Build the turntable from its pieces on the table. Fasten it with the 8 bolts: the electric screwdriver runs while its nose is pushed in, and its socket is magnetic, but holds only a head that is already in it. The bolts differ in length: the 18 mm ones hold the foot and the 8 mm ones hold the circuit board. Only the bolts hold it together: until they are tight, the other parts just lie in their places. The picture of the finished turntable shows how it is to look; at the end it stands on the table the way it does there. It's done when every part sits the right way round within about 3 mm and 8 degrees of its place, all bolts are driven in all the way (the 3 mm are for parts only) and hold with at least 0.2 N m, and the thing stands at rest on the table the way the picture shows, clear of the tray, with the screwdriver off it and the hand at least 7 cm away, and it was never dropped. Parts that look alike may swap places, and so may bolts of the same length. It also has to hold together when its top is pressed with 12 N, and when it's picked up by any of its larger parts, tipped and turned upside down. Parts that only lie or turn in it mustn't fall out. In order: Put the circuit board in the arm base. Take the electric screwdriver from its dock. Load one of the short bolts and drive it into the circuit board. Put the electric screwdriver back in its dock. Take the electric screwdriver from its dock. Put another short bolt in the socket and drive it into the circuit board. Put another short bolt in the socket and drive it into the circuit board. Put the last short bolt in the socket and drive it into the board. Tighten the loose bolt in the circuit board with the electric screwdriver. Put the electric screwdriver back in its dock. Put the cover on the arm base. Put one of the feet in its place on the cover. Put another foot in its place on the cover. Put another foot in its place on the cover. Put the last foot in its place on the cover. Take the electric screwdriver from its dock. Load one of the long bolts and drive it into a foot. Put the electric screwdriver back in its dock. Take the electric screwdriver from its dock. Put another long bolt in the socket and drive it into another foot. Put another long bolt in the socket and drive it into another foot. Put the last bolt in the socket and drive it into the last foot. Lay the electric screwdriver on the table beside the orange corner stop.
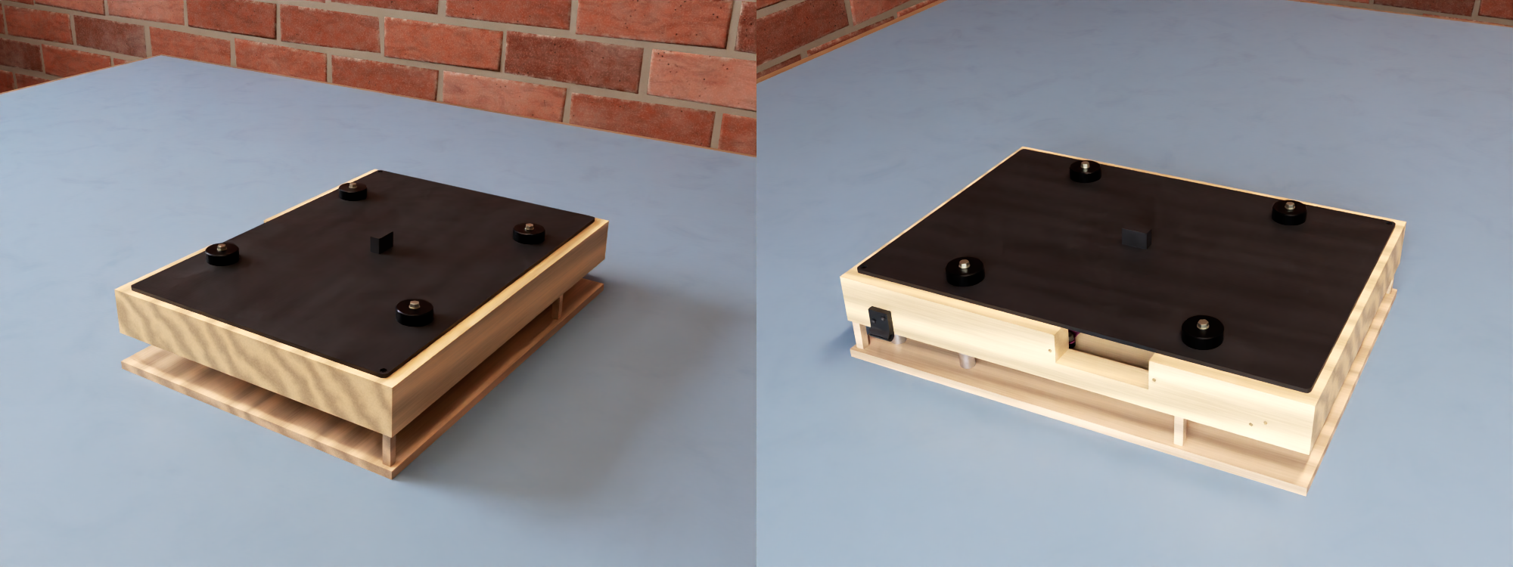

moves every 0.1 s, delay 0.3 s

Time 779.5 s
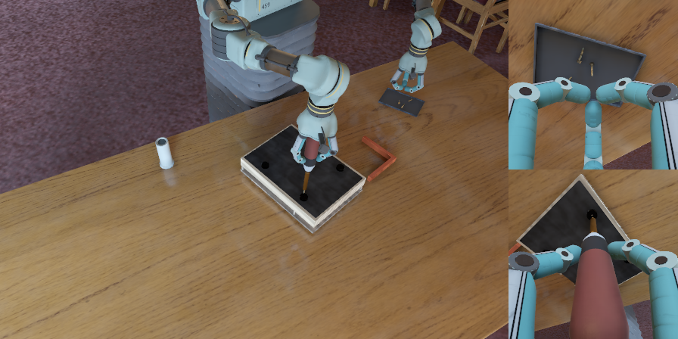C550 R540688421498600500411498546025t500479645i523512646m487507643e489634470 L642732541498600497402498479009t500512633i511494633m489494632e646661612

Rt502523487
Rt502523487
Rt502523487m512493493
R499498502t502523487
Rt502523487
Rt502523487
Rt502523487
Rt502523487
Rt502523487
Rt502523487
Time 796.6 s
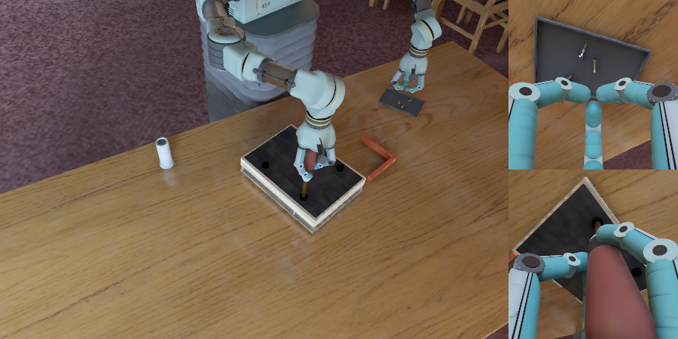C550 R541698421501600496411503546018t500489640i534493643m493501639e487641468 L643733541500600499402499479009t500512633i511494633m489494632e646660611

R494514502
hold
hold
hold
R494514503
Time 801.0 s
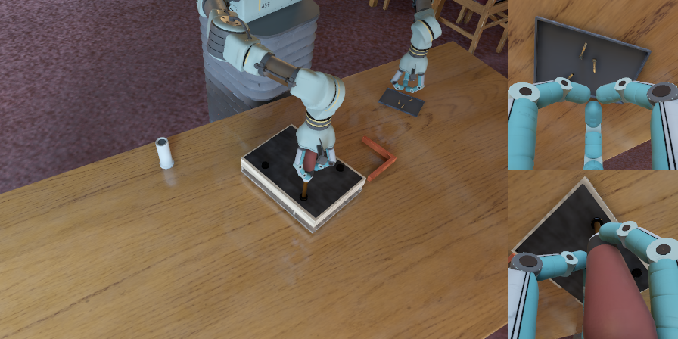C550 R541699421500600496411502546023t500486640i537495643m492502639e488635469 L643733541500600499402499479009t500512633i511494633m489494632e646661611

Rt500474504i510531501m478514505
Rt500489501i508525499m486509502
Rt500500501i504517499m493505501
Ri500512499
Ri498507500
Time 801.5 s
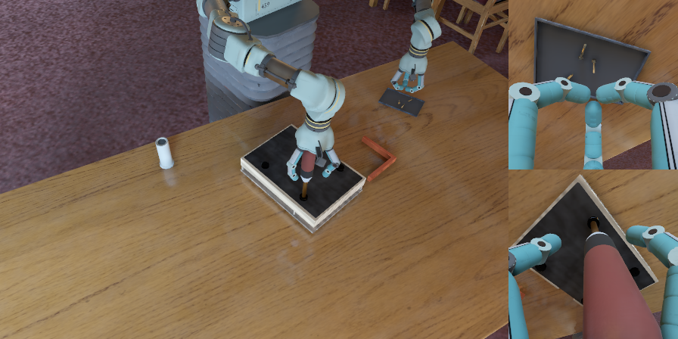C550 R540699422498600497411500546078t500453646i547523646m465519646e488635469 L643733541500600499402500479009t500512633i511494633m489494632e646661610

Ri495504500
R496511501501500503500i494501500
R491512500499500509500i494498500
R488512499497500512500i495496501
R490512500498500510500i497495501
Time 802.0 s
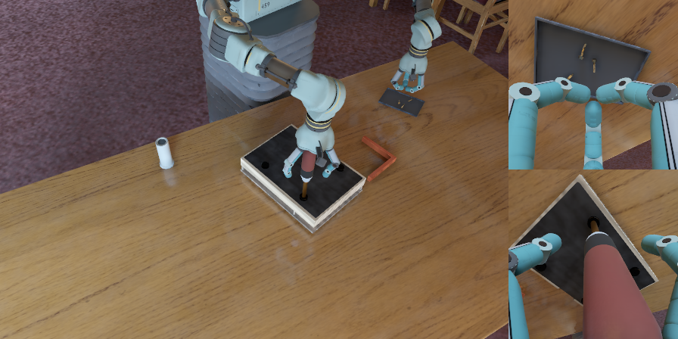C550 R540700422498600497411499546085t500454647i546537645m460523646e489635469 L643733541500600499402500479009t500512633i511494633m489494632e646661611

Ri498494501
Ri498494501
Ri499494501
Ri501493500
Ri501496500
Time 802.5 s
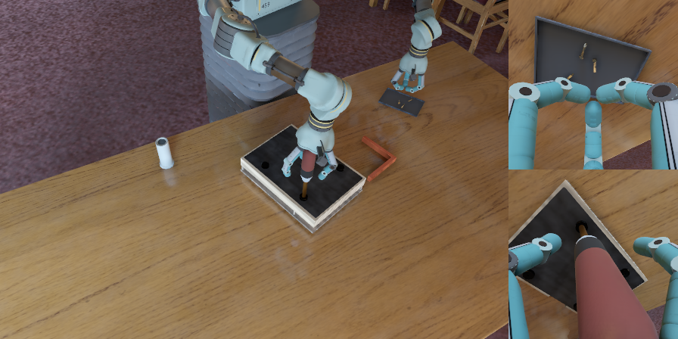C550 R538700421488599493412492547080t500454647i541532646m460523646e492634470 L643733541500600499402499479009t500512633i511494633m489494632e646661611

Ri502496500
Ri502497500
Rt500508500i500499500m507496500
Rt500512500m510494500
Rt500512500i499501500m510494500
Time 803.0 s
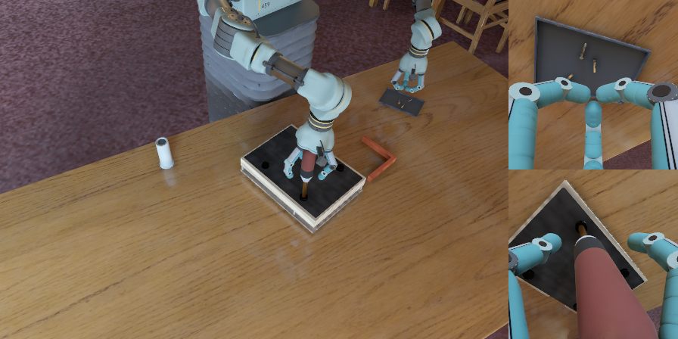C550 R538700421488599493412492547077t500454647i542524647m460523646e492634470 L643733541500600499402499479009t500512633i511494633m489494632e646661611

Rt500512500m510494500
Rt500512500m510494500
Rt500512500m510494500
Rt500500499m511494500
Rt500506497i495497499m504498498
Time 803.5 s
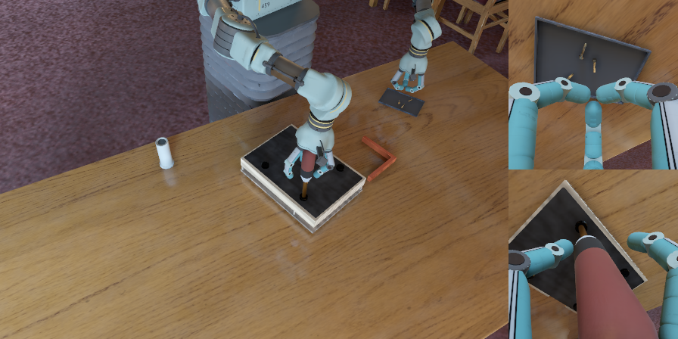C550 R538700421488599493412492547061t500467647i542524647m471517647e492634470 L643733541500600499402500479009t500512633i511494633m489494632e646661611

Rt500517492i480488495m515491491
Rt500528487i467481488m524486482
Rt500531485i466481486m526485480
Rt500532484i477486489m521488485
Rt500532484i482488491m521487485
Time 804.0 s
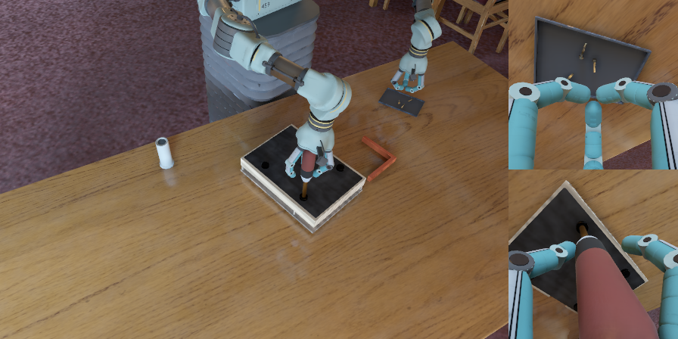C550 R538700421488599493412493547036t500472646i531518644m487507642e492634470 L643733541500600499402499479009t500512633i511494633m489494632e646661611

hold
Ri482488491
hold
hold
hold
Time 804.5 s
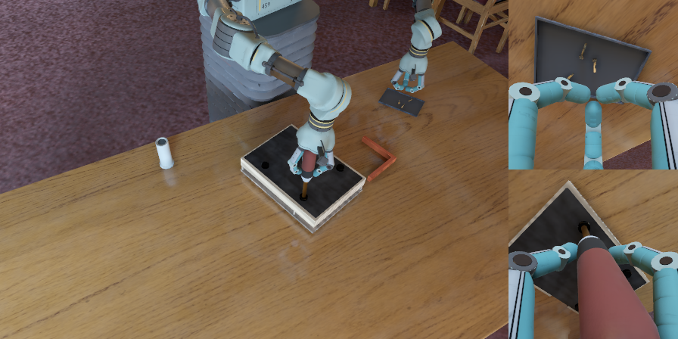C550 R538700421489599493412494547024t500475646i520513642m491506641e491634470 L643733541500600499402499479009t500512633i511494633m489494632e646661611

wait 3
Rt500520492i489492495m513492492
Rt500504499i498499499m502498499
Rt500499500i501500500m499500500
Rt500498499i502501500m498501500
Rt500498499i503502500m497502500
Rt500496499i507504501m491506501
Rt500488500i517509503m480512504
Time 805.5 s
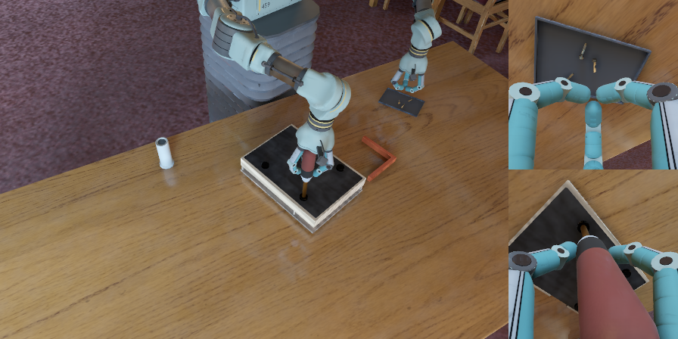C550 R538700421489599493412493547027t500472647i521514642m490506641e491634470 L643733541500600499402499479009t500512633i511494633m489494632e646661611

Rt500487500i520510504m480511504
Rt500492500i520509503m484508503
Rt500499500i514506502m491504502
Ri509504501
Ri504502500
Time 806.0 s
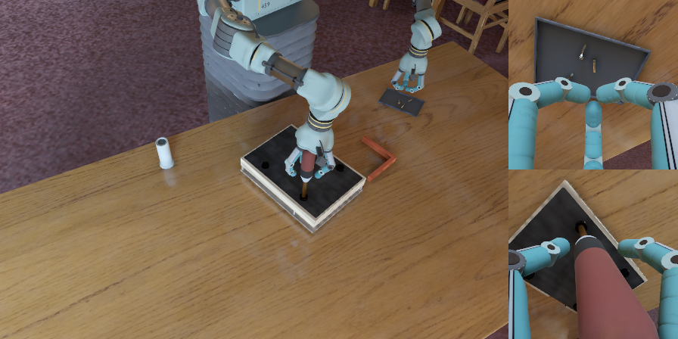C550 R537700421488599493412492547058t500461646i535521645m474516645e492634470 L643733541500600499402499479009t500512633i511494633m489494632e646661610

R498511501500500501500i501500500
R499511498497499499500i497498500
R500511497495499498500i496498500
R499511497496499498500i494497500
Ri494497500
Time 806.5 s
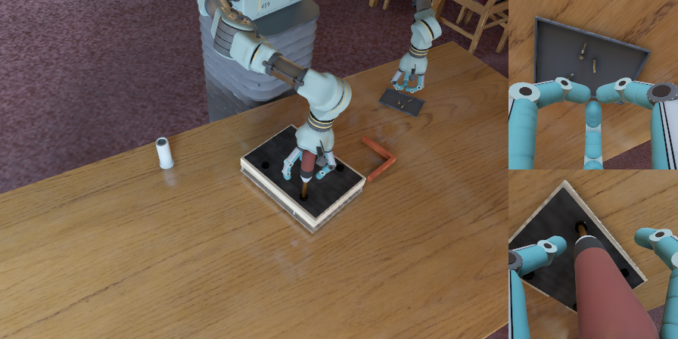C550 R538700421488599493412492547075t500459646i549527647m466520647e492634470 L643733541500600499402499479009t500512633i511494633m489494632e646661611

Ri495498500
Ri496498499
Ri497499499
hold
Ri499500500
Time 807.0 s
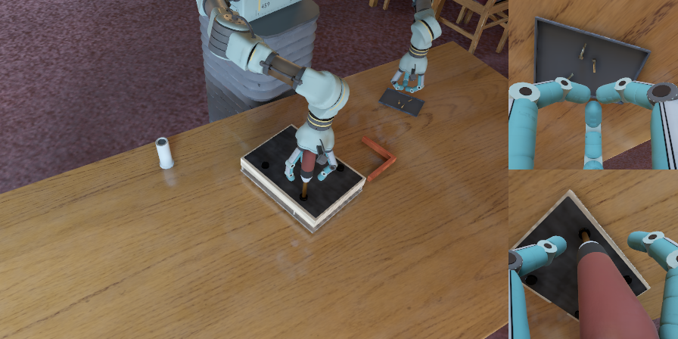C550 R538700419490599487412497547069t500459646i542524647m466520647e489634470 L643733541500600499402500479009t500512633i511494633m489494632e646661611

hold
Rt500507500m507496500
Rt500512500m510494500
Rt500512500i501500500m510494500
Rt500512500m511494500
Rt500512500m511494500
Rt500507500i499500500m505497500
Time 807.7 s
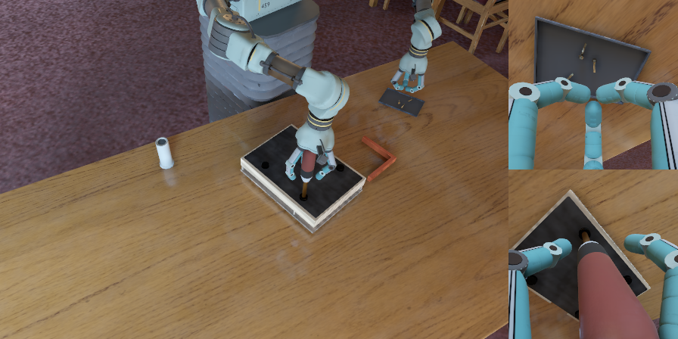C550 R538700419490599487412497547057t500468647i539523646m472516647e489634470 L643733541500600499402500479009t500512633i511494633m489494632e646661611

Rt500508496i486492498m510494495
Rt500518490i472484491m520488486
Rt500526484i464479483m528484477
Ri474485487m526485480
Rt500529485i477486488m529483479
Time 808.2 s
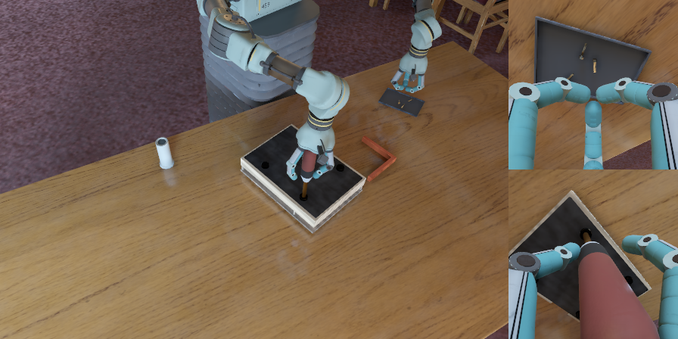C550 R539700419491599487411498547038t500476647i533519646m484509645e489634470 L643733541500600499402499479009t500512633i511494633m489494632e646661611

hold
hold
Ri477486487
hold
hold
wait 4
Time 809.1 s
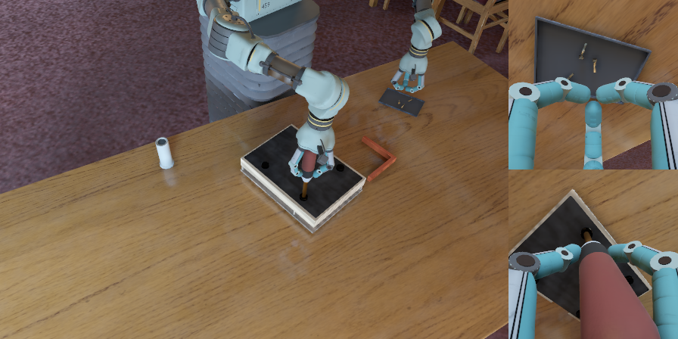C550 R539700419492599487411498546026t500478646i521513643m486508644e488634469 L643733541500600499402499479009t500512633i511494633m489494632e646661611

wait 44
R495509501 L499501500
R496506501 L499509500
R496501501 L499518500
R497492501t500529484 L499525499
R497484501 L499526500500499500500
R496477501 L498523501
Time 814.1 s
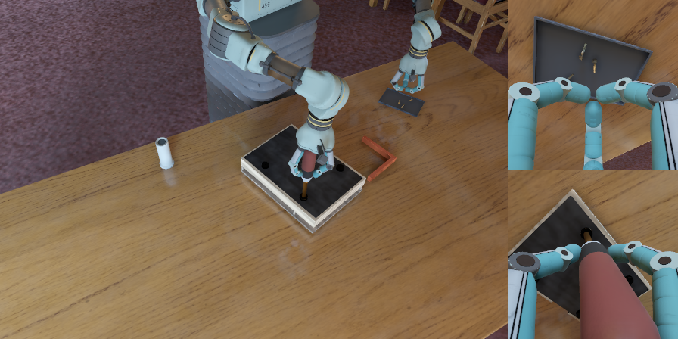C550 R539700419491599488411498546026t500477646i521513643m486508644e488634469 L643734541500600499402499479009t500512633i511494633m489494632e646661611

R496471502 L498518501
R497471503i476485486m528483478 L498513502
R498477503m528482477 L499510502
hold
R499493501
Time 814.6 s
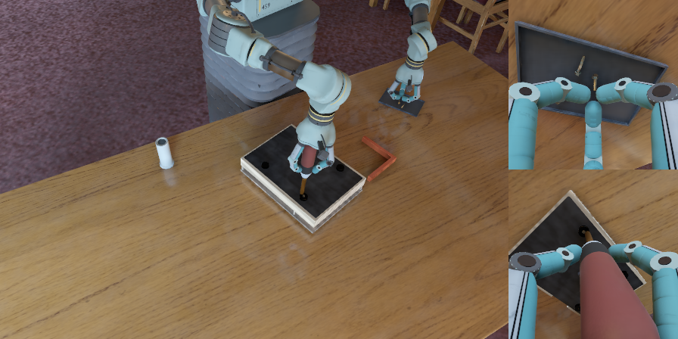C550 R538694419490599489412497547026t500478646i522514643m486509645e489631470 L643744541499600499402499478009t500512633i511494633m489494632e645666610

hold
L499499500
hold
hold
hold
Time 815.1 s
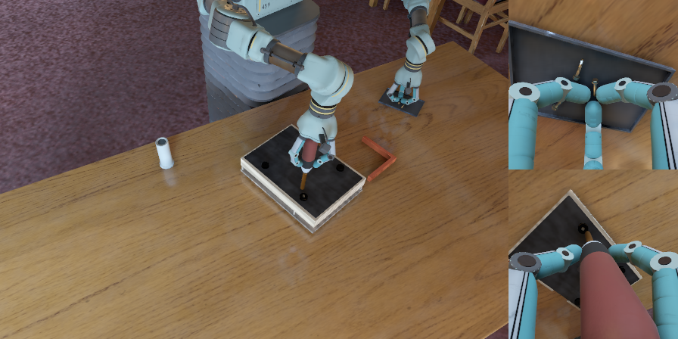C550 R538690419490599489412496546026t500478646i522514643m486509645e489628471 L643746541499600499402499478009t500512633i511494633m489494632e645668610

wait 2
Rt500527485 L499499501
L499501501
L499502501
Ri476485485 L500503501
L500503501
Lt500499500i499500500m501500500
Lt500495500i496502500m504502500
hold
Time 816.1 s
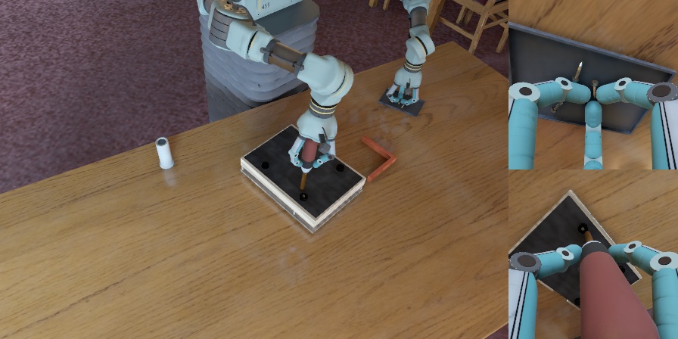C550 R538690419490599489412496546026t500478646i522514643m486509645e489628471 L643747541500600499402499478008t500512632i511494632m489494632e645668609

Lt500496501i496502501m504502501
Li496502501m503502501
L499502502t500501501i501500501m504502501
Lt500499499i498501499m502501499
Lt500497497i496503496m504502496
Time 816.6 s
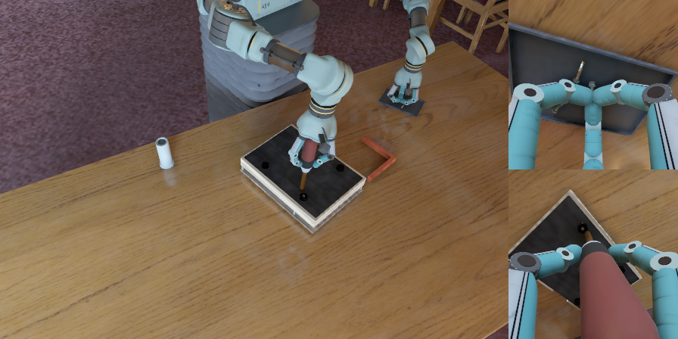C550 R538690419490599489412496546026t500478646i522514643m486509645e490628471 L643747541500600499402499478001t500508632i507496632m492496632e645669609

hold
Lt500496498i495503497
hold
Le500496495
hold
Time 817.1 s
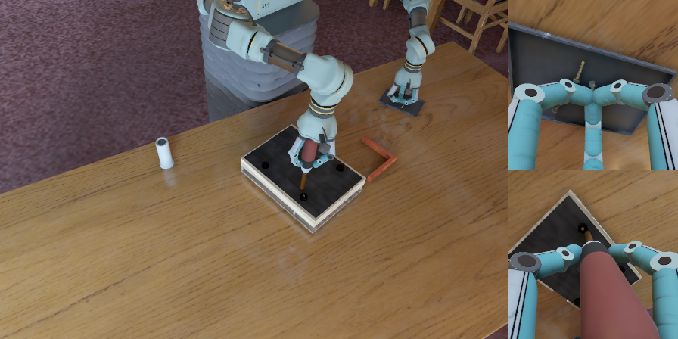C550 R538690419490599489412496546026t500478646i522514643m486509645e490628471 L643747541500600499402499478000t500508632i507496632m493496632e645669609

hold
hold
hold
hold
hold
hold
